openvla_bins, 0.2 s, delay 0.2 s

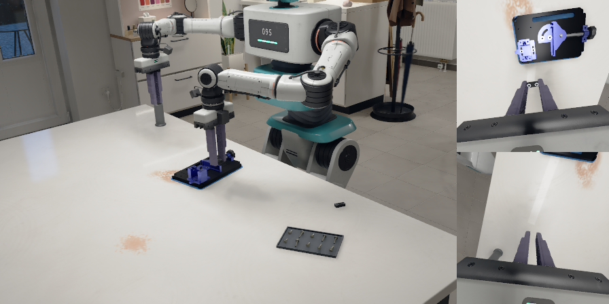R -269 -193 1874, 6 92 38, -66 33 -67, 15. L -32 22 1519, 7 92 38, 64 -34 69, 27. Base. Camera 703, -6 -92 -38

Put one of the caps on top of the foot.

128 128 128 128 128 128 30 116 133 139 130 130 129 0 128 128 128
